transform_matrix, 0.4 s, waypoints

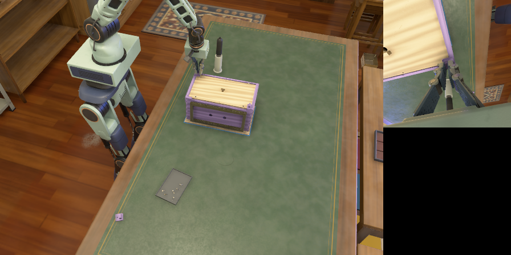R 389 161 954, 0 21 -98, -100 -5 -1, 7. Base. Camera 738 -1001 2000, -20 60 -77, 95 31 -1
matrix: 0.051 -0.999 -0.003 0.389 -0.977 -0.050 0.209 0.161 -0.209 -0.008 -0.978 0.954; gripper: 0.007
base: 0.000 0.000 0.000

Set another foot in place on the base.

matrix: 0.054 -0.999 -0.004 0.389 -0.976 -0.054 0.209 0.162 -0.209 -0.008 -0.978 0.950; gripper: 0.000
